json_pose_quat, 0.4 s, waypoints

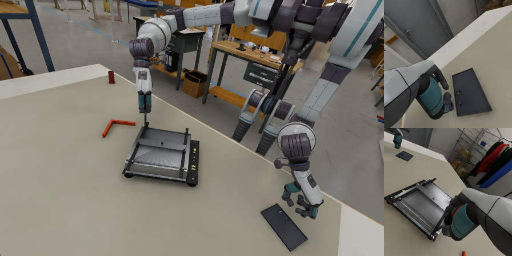R 602 -388 195, -2 -1 -100, 70 71 -2, 22, tips 21 35 153, 33 76 154, 8 78 154. L 494 322 54, 1 0 -100, -20 -98 -1, 1, tips 24 -42 133, 27 -74 135, 9 -54 92. Base. Camera 1074 167 652, -68 -42 -60, -61 78 15
{"right": {"position": [0.602, -0.388, 0.195], "rotation": [0.008, -0.381, -0.924, 0.006], "gripper": 0.022, "thumb": [0.021, 0.035, 0.153], "index": [0.033, 0.076, 0.154], "middle": [0.008, 0.078, 0.154]}, "left": {"position": [0.494, 0.322, 0.054], "rotation": [0.003, -0.995, 0.101, -0.006], "gripper": 0.001, "thumb": [0.024, -0.042, 0.133], "index": [0.027, -0.074, 0.135], "middle": [0.009, -0.054, 0.092]}, "base": [0.000, 0.000, 0.000]}

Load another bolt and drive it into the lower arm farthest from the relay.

{"right": {"position": [0.602, -0.388, 0.190], "gripper": 0.007, "thumb": [0.022, 0.060, 0.145], "index": [0.032, 0.067, 0.151], "middle": [0.008, 0.066, 0.149]}, "left": {"thumb": [0.025, -0.042, 0.133]}}
